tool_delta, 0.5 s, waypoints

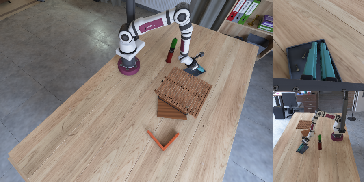R 504 708 598, 80 59 10, 12 0 -99, 7. Camera 725, 0 87 50, 100 0 0

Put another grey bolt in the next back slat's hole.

R516500488500500500494
